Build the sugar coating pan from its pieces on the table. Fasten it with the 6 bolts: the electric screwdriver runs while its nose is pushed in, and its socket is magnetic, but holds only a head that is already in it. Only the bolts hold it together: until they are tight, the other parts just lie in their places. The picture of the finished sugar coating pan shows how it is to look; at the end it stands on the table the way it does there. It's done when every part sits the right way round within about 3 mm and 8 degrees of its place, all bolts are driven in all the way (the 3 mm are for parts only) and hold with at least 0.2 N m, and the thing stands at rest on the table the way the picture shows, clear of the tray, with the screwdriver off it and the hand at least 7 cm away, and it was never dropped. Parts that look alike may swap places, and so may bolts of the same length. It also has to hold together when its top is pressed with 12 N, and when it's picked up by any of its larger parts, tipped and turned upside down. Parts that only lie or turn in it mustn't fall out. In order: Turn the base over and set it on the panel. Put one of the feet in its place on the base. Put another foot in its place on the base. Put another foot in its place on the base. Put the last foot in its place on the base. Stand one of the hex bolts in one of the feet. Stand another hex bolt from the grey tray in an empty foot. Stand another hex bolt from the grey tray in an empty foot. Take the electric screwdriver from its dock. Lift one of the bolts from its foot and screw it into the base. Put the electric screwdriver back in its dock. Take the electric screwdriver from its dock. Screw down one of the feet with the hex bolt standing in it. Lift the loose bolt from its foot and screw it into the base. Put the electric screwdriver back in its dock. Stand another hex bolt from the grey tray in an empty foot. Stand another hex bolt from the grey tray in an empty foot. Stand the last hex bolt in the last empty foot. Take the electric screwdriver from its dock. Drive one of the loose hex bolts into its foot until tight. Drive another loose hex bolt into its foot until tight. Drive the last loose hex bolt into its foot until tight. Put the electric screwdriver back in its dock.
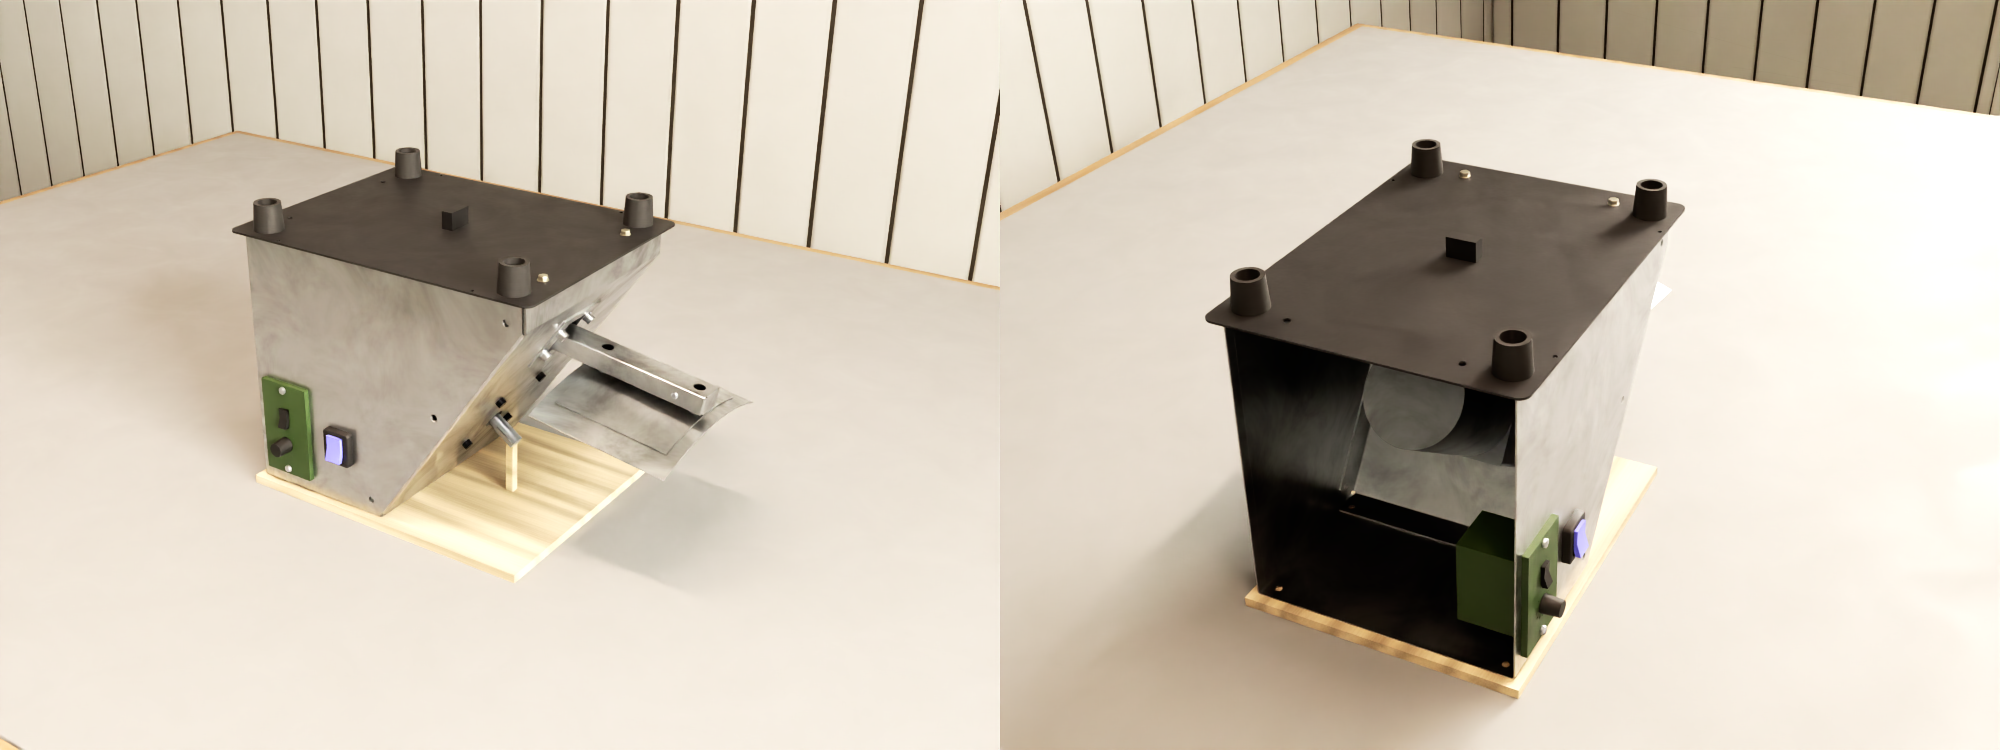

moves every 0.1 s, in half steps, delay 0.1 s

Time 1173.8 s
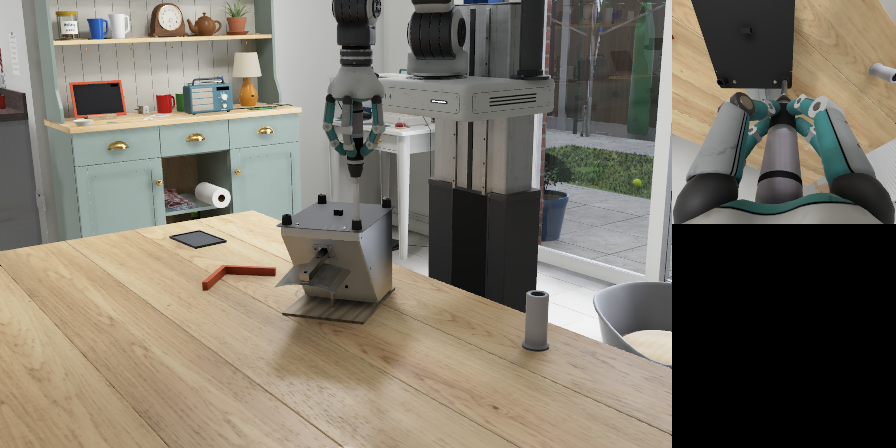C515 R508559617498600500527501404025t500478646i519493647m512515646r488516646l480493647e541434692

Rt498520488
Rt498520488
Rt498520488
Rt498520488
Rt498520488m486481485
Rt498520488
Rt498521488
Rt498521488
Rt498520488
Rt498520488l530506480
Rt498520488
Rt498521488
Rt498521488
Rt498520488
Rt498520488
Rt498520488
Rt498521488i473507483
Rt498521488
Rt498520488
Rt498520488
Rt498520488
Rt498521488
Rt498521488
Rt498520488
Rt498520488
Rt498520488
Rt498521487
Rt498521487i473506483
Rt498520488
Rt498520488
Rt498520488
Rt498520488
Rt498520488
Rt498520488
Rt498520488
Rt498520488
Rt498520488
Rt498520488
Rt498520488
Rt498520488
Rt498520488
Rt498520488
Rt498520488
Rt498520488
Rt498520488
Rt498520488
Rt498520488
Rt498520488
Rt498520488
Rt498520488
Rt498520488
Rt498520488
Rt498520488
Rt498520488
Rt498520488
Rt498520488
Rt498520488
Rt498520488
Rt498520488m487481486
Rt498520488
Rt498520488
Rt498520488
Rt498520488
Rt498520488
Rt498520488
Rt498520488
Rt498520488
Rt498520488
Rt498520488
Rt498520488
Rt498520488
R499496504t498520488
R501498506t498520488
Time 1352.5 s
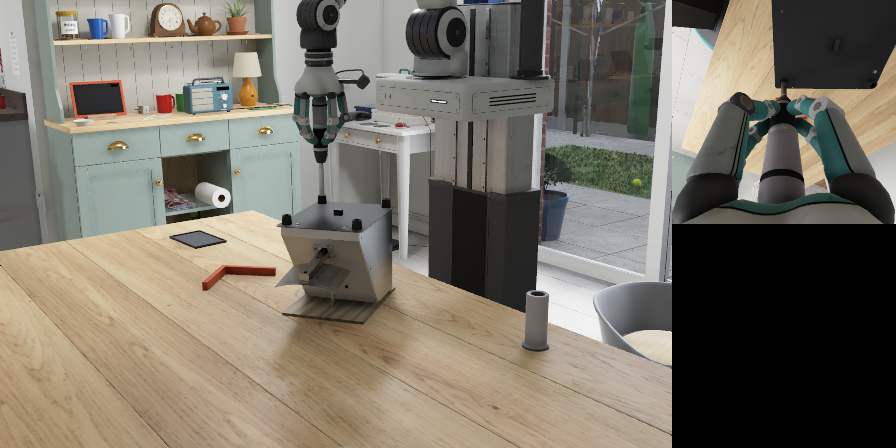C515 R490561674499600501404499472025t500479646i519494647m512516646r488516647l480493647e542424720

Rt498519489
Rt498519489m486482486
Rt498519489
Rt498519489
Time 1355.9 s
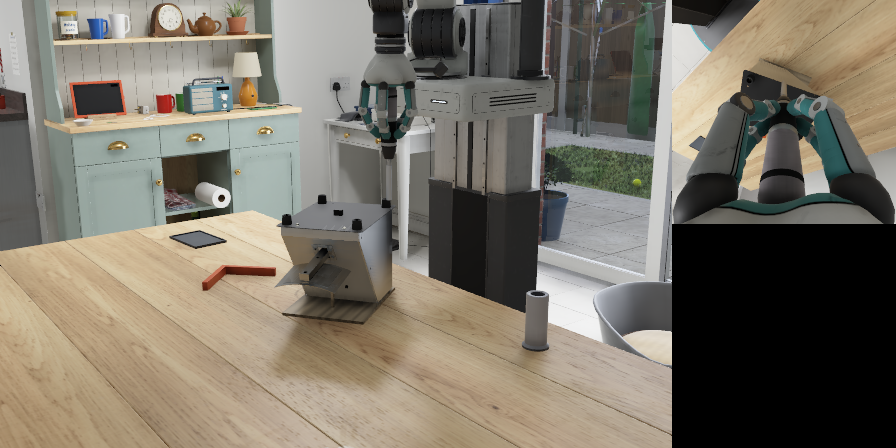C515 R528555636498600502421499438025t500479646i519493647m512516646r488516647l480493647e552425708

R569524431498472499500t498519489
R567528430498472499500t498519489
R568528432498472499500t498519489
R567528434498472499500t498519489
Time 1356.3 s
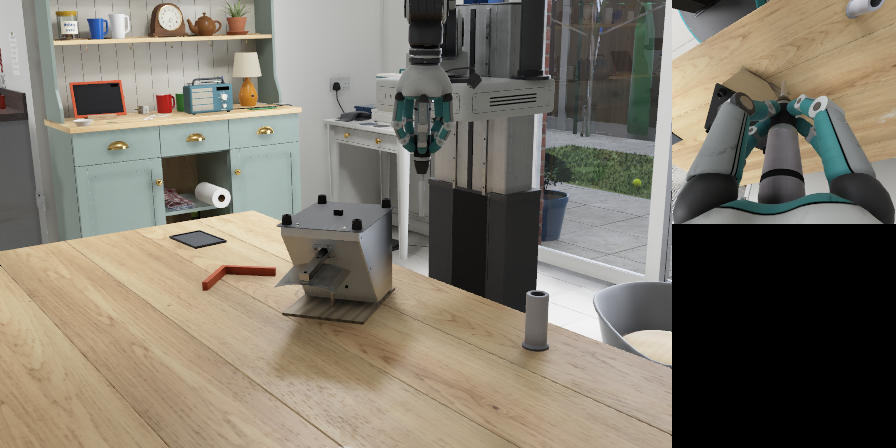C515 R541560623498600502434500425025t500479646i519493647m512516646r488516647l480493647e554429697

R566526436498474499500t498519489
R567524437498474499500t498519489
R569524438498474499500t498519489
R569524438498476499500t498519489
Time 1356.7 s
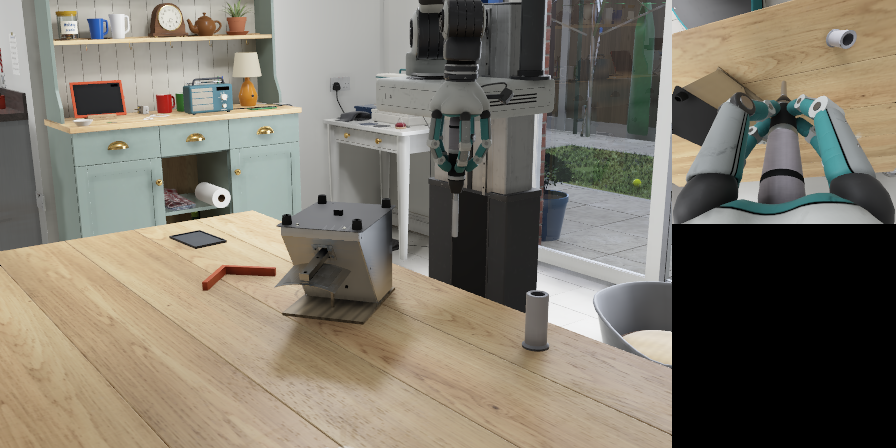C515 R556566608497600501450500413025t500479646i519493647m512516646r488516647l480493647e558436685

R567524437498478499500t498519489
R566524436498480499500t498519489
R564524437498482499500t498519489
R563522439498484499500t498519489
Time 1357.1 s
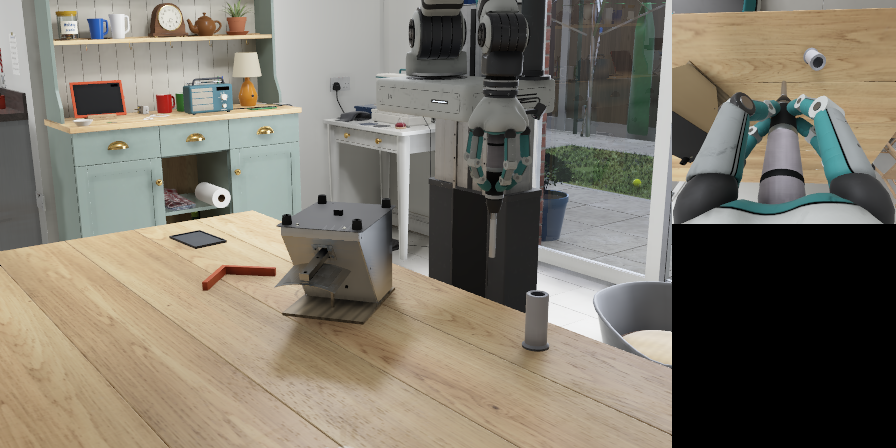C515 R571572594498600501466500406025t500479646i519494647m512516646r488516647l480493647e565446673

R555522448498486499500t498519489
R538524465498492499500t498519489
R521522483498496499500t498519489
R511512495t498519489
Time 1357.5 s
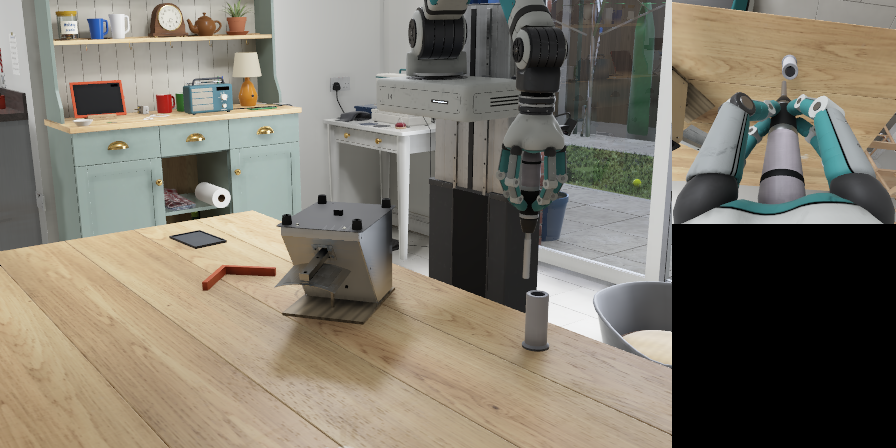C515 R582579582498600501475500403025t500479646i519494647m512516646r488516647l480493647e570456665

R504504501t498519489
Rt498519489
R501496503t498519489
R501496503t498519489
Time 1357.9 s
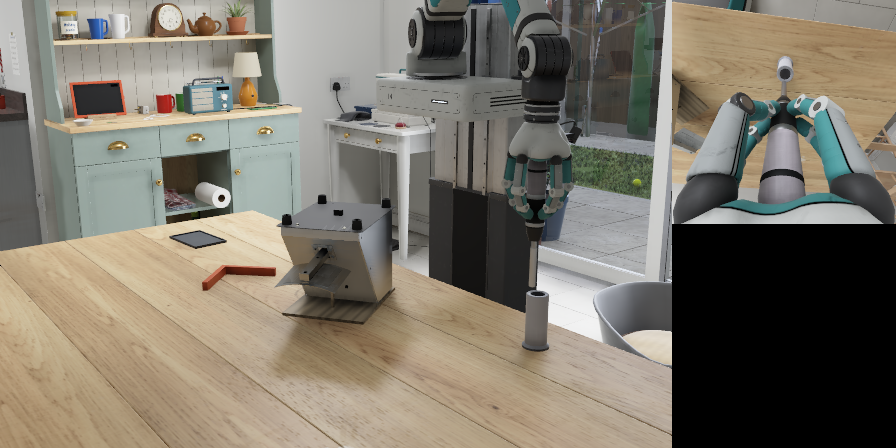C515 R584581581498600500476500403025t500479646i519494647m512516646r488516647l480493647e571458663

Rt498518489
R501496503t498518489
Rt498519489
Rt498518489
Rt498518489
Rt498518489
Rt498518489
Rt498518490m486483487
Rt498518490
Rt498518490
Rt498518489
Rt498518489
Rt498518489
Rt498518490
Rt498518490
Rt498518490
Rt498518490
Rt498518490
Rt498518490
Rt498518489
Rt498518489
Rt498518489r515475481
Rt498518490
Rt498518490r514475482
Rt498518490
Rt498518490
Rt498518490
Rt498518489r515475481
Rt498518489
Rt498518490
Rt498518490
Rt498518490
Rt498518490
Rt498518490i474509483
Rt498518490
Rt498518490
Rt498518490
Rt498518490
R502498504t498518490
R510510510t498518490
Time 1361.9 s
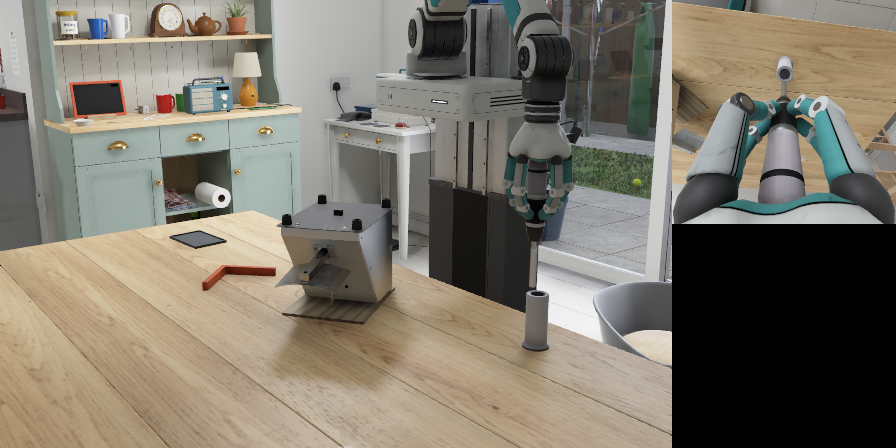C515 R584581581498600500476500403025t500479646i519494647m512516646r488516647l480493647e571458663

R516524516499500497500t498518490
R513536513t498518490
R505544506t498518490
R503546502t498518490
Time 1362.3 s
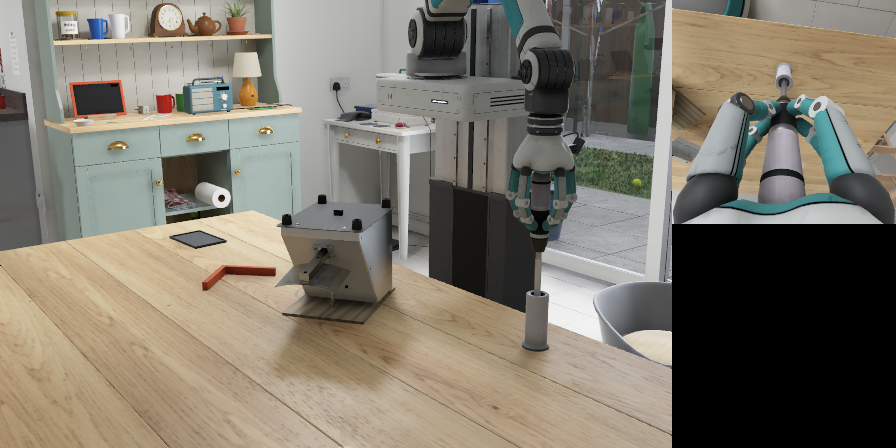C515 R586588583499600500476500403025t500479646i519494647m512516646r488516647l480493647e572460662

R503544499t498518490
R503544502t498518490
R502544504t497518490
R499538504t497518490
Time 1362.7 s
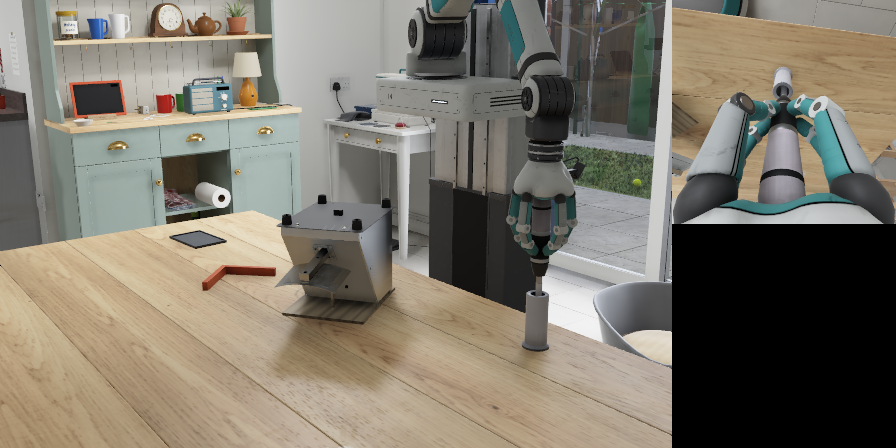C515 R587599583499600500476500403025t500479646i519494647m512516646r488516647l480493647e573467658

R498532503t497518490
R498522503t497518490
R499512504t497518490
R499508504t497518490
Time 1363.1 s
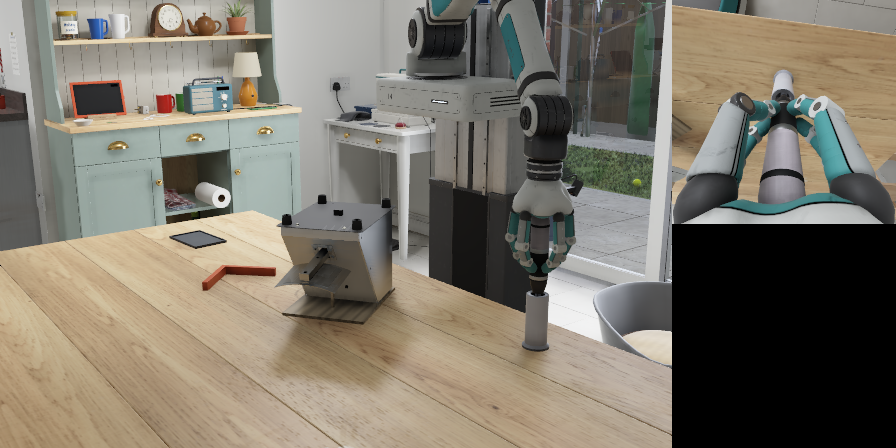C515 R587606583499600500476500403025t500479646i519494647m512516646r488516647l480493647e573471656

R501506503t497518490
R500502500t497518490
Rt497518490
Rt497518490
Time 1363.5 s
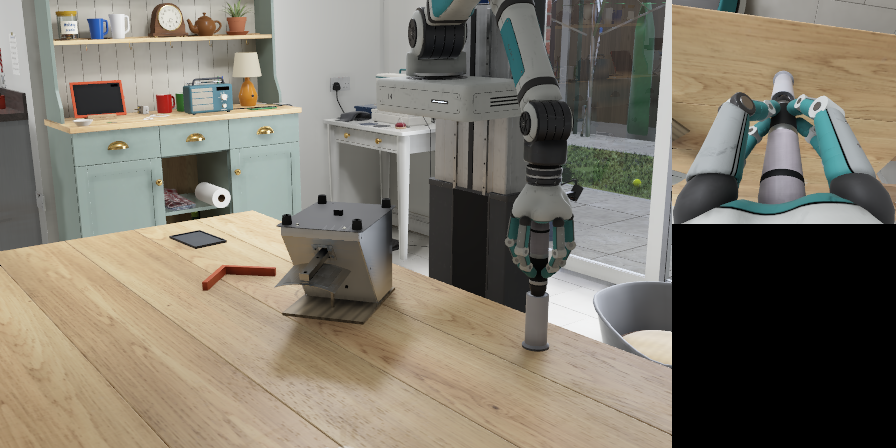C515 R587607583499600500476500403025t500479646i519494647m512516646r488516647l480493647e574473655

Rt497518490
Rt497518490
Rt497518490
Rt497518490
R501496503t497518490r516475481
Rt497518490
Rt497518490
R501500503t497518490m486482487r515475481
R502504501t499510495i485505492m492490494r509485491l517506491
Rt500501499i498501499m499499499r501498499l502501499
Rt500499500i501500500m500501500r500501500l499500500
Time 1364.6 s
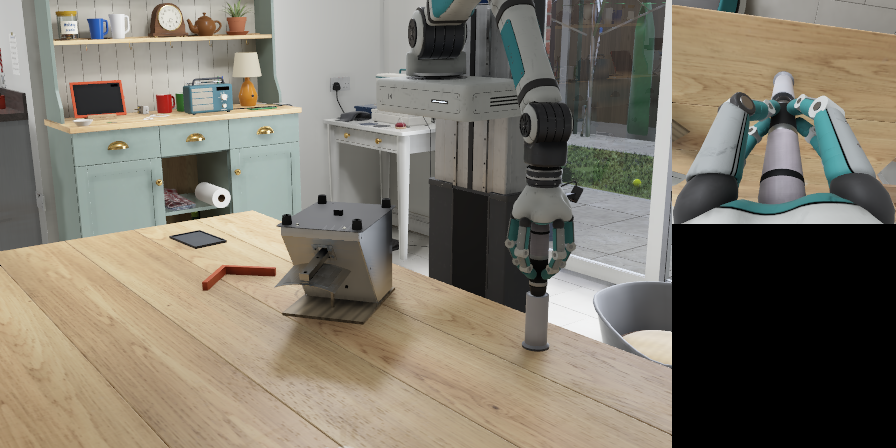C515 R587608583499600500476500403025t500478646i519493647m512516646r488516647l479493647e574474655

Rm501501500r500501500
Ri501500500
Rt500500499m500501499r500500499l500500499
R499498504t500496499i504499499m502503499r498503499l497499499
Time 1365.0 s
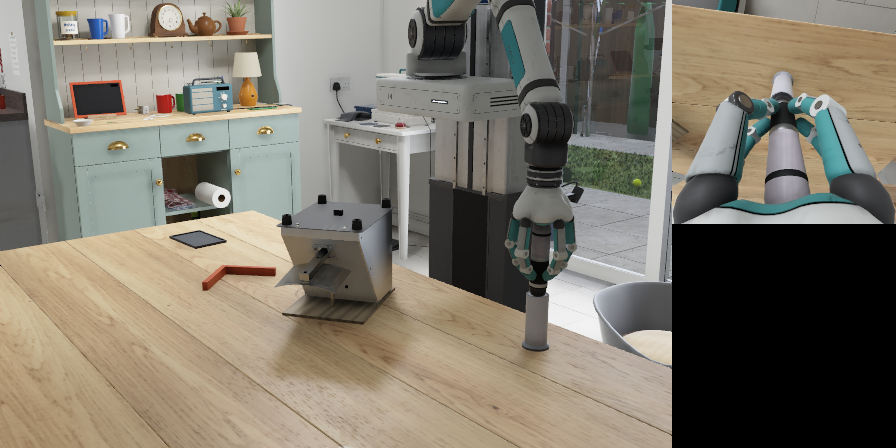C515 R587608583499600500476500403029t500477646i521493648m513518646r486518647l477492647e574474655

Rt500490500i509498499m505508500r494508499l491497499
Rt500487500i512497499m507510500r492511499l488496499
Rt500490501i510497500m507509501r494509500l490497500
Rt500496500l495499500
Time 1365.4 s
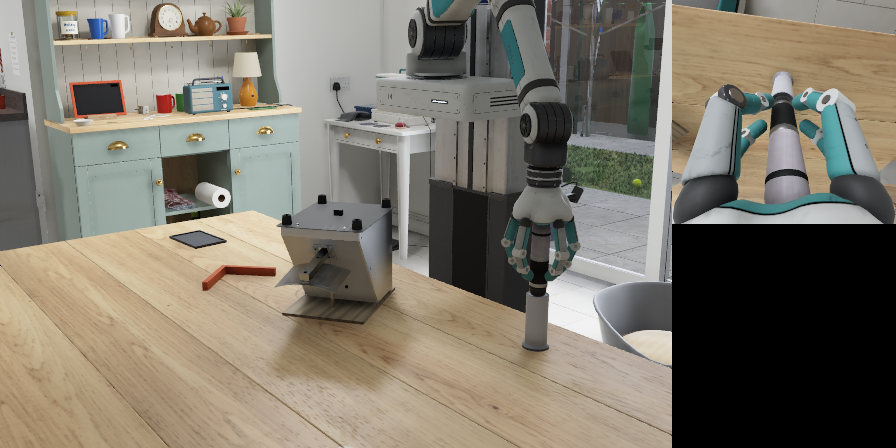C515 R587608583499600500476500403049t500466646i530491646m518525646r481526646l469490646e574474655

Rt500500501
hold
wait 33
R501490503t500497500i503499500m502503500r498502500l497499500
R499474502t500493500i506498500m504505500r496505500l494498500
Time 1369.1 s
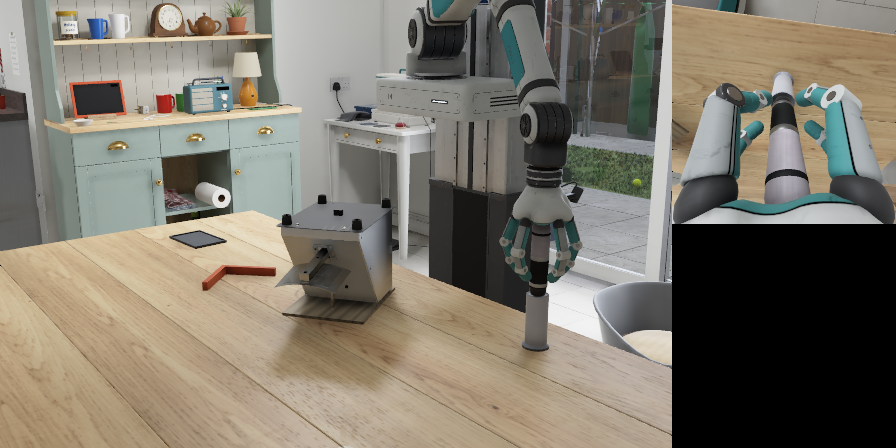C515 R587608583499600500476500403056t500464647i534489647m521529646r479529646l466489646e574473655

R499454502i507498500m504505500r496505500l494498500
R499438504r497504500
R499426504m501502500
R501418503
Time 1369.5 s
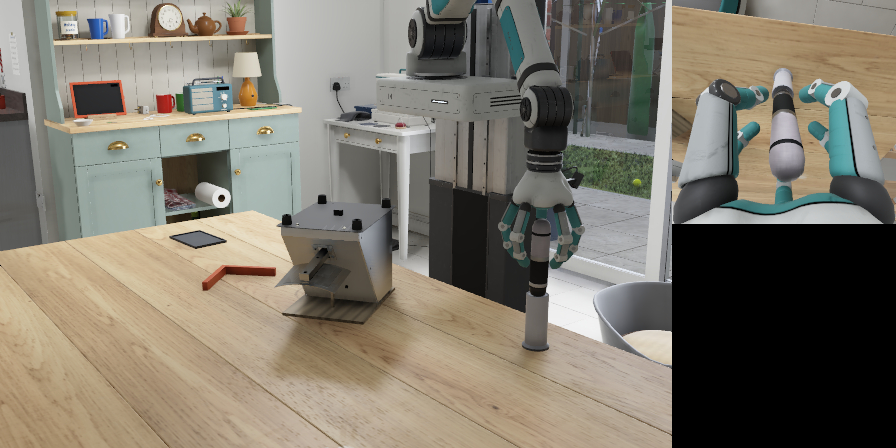C515 R587600583500600500476500403068t500458647i540487647m525534647r475534646l460487646e573468658

R501418503
R501420503
R502428501
R501444503
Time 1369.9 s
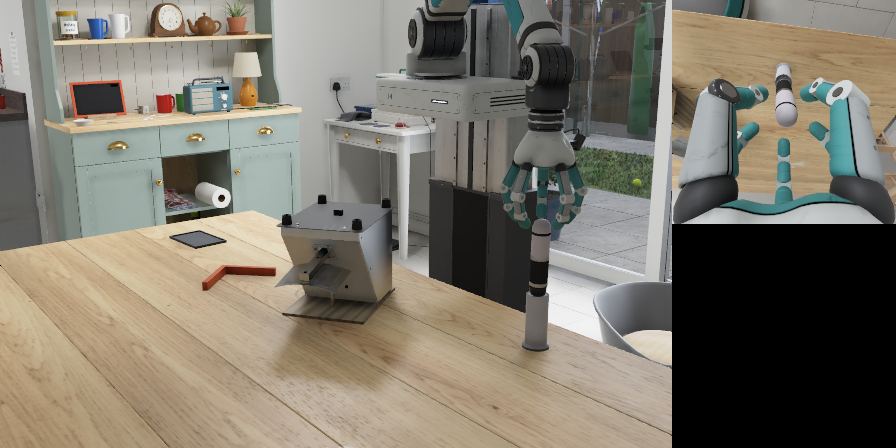C515 R587583583500600500476499403069t500457647i541487647m525535647r475535646l460487646e572458664

R501464503
R499480502
R499490502
R498494503
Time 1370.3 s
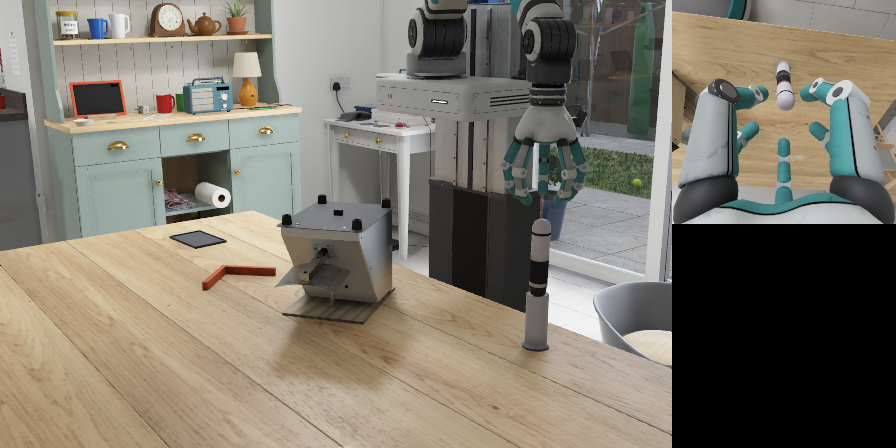C515 R587574583499600500476500403069t500457647i541487647m525535647r475535646l460487646e572454667

hold
R501496503
hold
R501498503
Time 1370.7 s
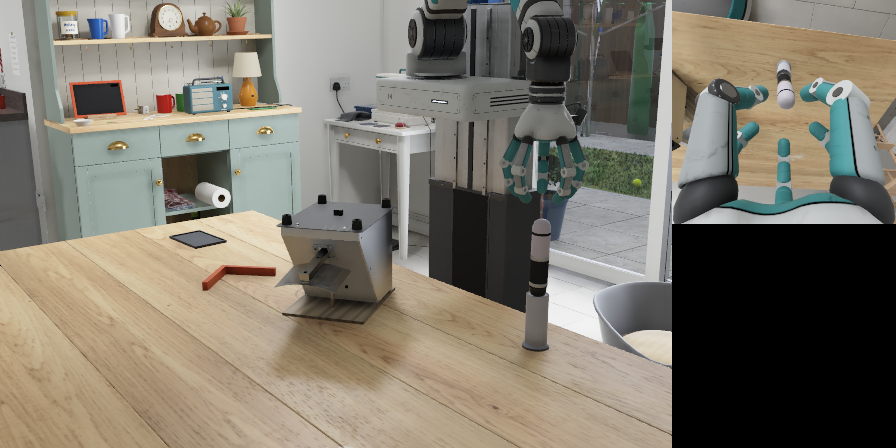C515 R586574583499600500476500403069t500457647i541487647m525535647r475535646l460487646e571454667

hold
hold
hold
hold
